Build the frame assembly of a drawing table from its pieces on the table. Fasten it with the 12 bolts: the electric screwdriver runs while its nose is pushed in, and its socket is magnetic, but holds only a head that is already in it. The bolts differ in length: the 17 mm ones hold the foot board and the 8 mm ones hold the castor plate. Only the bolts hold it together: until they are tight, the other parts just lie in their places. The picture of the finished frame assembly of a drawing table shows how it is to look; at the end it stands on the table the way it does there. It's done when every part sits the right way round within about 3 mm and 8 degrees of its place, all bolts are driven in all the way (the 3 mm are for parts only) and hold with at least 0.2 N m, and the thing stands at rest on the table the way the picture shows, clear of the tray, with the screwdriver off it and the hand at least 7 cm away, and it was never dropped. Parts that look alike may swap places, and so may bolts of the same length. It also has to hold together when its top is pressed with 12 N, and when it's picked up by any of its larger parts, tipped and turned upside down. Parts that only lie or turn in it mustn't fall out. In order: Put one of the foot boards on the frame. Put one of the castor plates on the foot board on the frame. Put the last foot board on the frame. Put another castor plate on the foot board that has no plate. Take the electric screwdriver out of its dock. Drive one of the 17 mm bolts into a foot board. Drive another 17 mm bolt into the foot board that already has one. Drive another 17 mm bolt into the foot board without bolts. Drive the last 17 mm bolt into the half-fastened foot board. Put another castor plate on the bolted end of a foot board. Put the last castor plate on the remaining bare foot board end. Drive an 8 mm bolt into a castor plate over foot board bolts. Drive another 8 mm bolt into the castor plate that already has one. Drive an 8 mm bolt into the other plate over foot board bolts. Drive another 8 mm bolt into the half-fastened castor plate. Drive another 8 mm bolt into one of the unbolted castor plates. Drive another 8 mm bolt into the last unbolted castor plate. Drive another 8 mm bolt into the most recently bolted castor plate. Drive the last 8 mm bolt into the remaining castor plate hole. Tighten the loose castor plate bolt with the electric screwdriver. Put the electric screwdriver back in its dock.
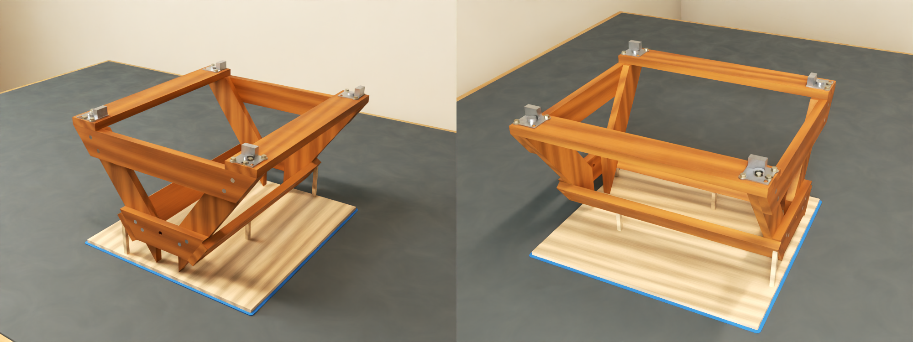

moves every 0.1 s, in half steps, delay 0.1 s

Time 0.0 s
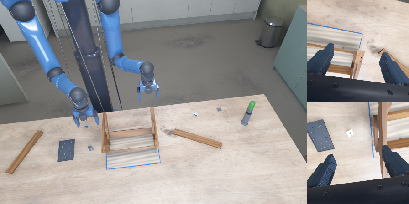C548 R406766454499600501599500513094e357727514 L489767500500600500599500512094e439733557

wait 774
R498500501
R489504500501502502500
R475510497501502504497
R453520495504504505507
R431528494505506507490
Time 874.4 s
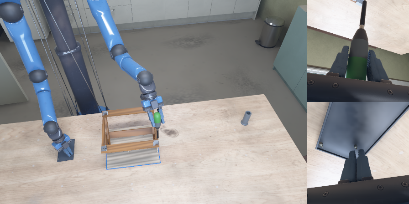C548 R367823439520597484563500578006e330730515 L502738429525576440593499538038e448706532

R500506500
R500506500
R500506500
hold
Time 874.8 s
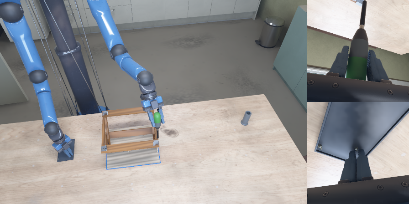C548 R367825439519597484563500578006e330729514 L502738429525576440593499538038e448706532

R498502501500500500494
hold
hold
hold
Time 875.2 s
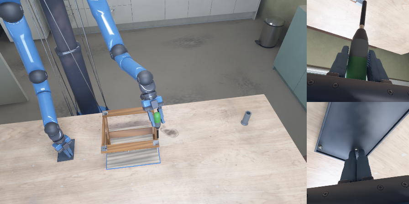C548 R367825439520597484563500578003e330729514 L502738429525576440593500538038e448706533

hold
hold
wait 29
R499498503
R501490502
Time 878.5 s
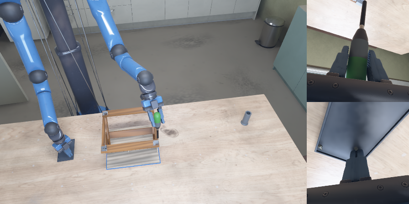C548 R367824439519597484563500577002e330729514 L502738429525576440593499538038e448706532

R503476501504504499500
R509462505513516495500
R517458510522528491500 L496496501498502501500
R524464512532540489500 L486494502498504501500
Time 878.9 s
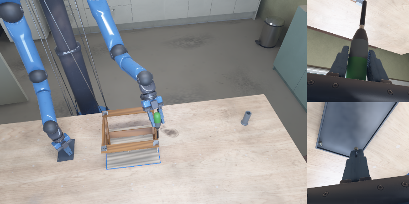C548 R370817440522597493574488566002e330729515 L502737429524576440593500537038e448706533

R530468511540546488500 L467492503501506502500
R532470511543550489500 L441492502501512502500
R530468511543550489500 L417490503501516502500
R530466511544548491500 L401488510501520502500
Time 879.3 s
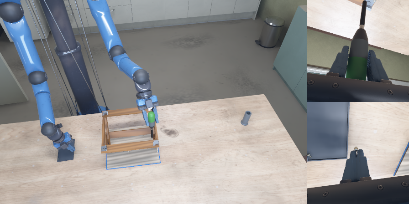C548 R377810443531594514590466526002e332726506 L487736429517577438596501528038e444710535

R533464513545548493500 L389488515501522502500
R535462512545548493500 L386492516501524502500
R536462509545548493500 L388496517503524503500
R538460508545548495500 L389500519503524503500
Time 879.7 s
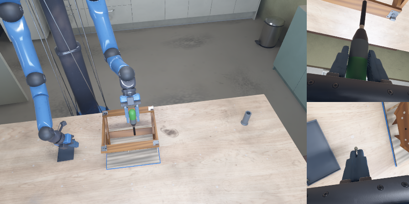C548 R385802445544584530590461479002e335722498 L463735433505578438599502511038e435716540

R538458508547548494500 L389502519503526501500
R538458508546548492500 L391502518502526499500
R538458508547546494500 L390502516503526501500
R540458508547544494500 L388502517501526502500
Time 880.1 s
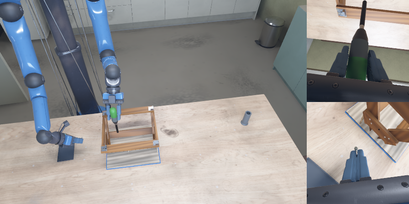C548 R393794446558571539575470441002e335719493 L442736437494579439600502493038e427721544

R541458505547544494500 L391504518500526500500
R538460504546540492500 L393502519497526499500
R531466502540534492500 L393500519497528499500
R520474501528524495500 L393498519496528500500
